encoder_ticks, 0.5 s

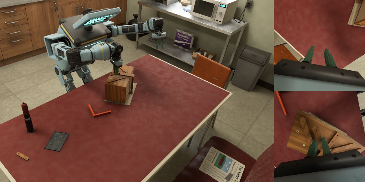R joints 134 18 -92 96 103 -91 4, 485 -34 210, 1 -1 -100, -96 29 -1, 18. L joints 123 63 -62 93 85 -107 -34, 540 428 303, 25 0 -97, -85 -48 -22, 34. Torso joints 360. Base. Camera 1563 -1131 1174, -50 64 -59, 75 66 8
3572,2253,1001,3137,3218,1010,2099,18,3442,2769,1342,3107,3019,829,1664,34,360,0,0,2048

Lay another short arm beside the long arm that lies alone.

3560,2258,998,3146,3207,1021,2097,0,3441,2769,1342,3107,3019,830,1664,34,360,0,0,2048
